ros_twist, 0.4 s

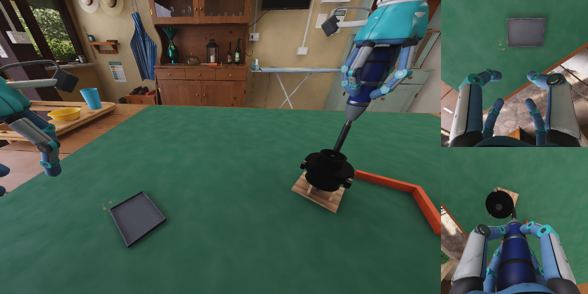R 489 -279 245, 0 -3 -100, 34 -94 2, 27, tips 0 -20 122, 21 0 122, 0 20 123, -21 0 122. L 338 276 169, 0 0 -100, 0 -100 0, 60, tips 0 36 123, 36 0 123, 0 -37 123, -37 0 123. Base. Head 0 32. Camera 167 0 311, 85 0 -53, 0 -100 0

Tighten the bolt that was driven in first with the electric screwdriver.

right_twist: {linear: {x: 0.000, y: 0.000, z: -0.006}, angular: {x: 0.00, y: 0.00, z: 0.00}}
right_gripper: {position: 0.012}
right_thumb: {thumb_x: 0.000, thumb_y: 0.000, thumb_z: 0.000}
right_index: {index_x: 0.000, index_y: 0.000, index_z: 0.000}
right_middle: {middle_x: 0.000, middle_y: 0.001, middle_z: 0.000}
right_ring: {ring_x: 0.000, ring_y: 0.000, ring_z: 0.000}
left_twist: {linear: {x: 0.000, y: 0.000, z: 0.000}, angular: {x: 0.00, y: 0.00, z: 0.00}}
left_gripper: {position: 0.059}
left_thumb: {thumb_x: 0.000, thumb_y: 0.000, thumb_z: 0.000}
left_index: {index_x: 0.000, index_y: 0.000, index_z: 0.000}
left_middle: {middle_x: 0.000, middle_y: 0.000, middle_z: 0.000}
left_ring: {ring_x: 0.000, ring_y: 0.000, ring_z: 0.000}
cmd_vel: {linear: {x: 0.000, y: 0.000}, angular: {z: 0.000}}
head: {pan: 0.00, tilt: 0.00}
